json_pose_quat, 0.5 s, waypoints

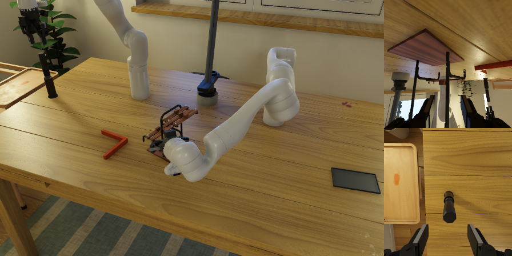R 220 -743 288, 0 0 -100, -1 100 0, 60. L 500 16 112, -69 -58 -42, 65 -76 -1, 40. Camera 1344 449 814, -77 -30 -57, -36 93 -1
{"right": {"position": [0.220, -0.743, 0.288], "rotation": [0.001, -0.006, 1.000, -0.001], "gripper": 0.060}, "left": {"position": [0.500, 0.016, 0.112], "rotation": [0.183, 0.791, 0.291, -0.506], "gripper": 0.040}}

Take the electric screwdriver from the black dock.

{"right": {"position": [0.219, -0.740, 0.189], "rotation": [0.000, -0.054, 0.999, -0.003]}, "left": {"position": [0.472, -0.006, 0.096], "rotation": [0.182, 0.791, 0.291, -0.506]}}
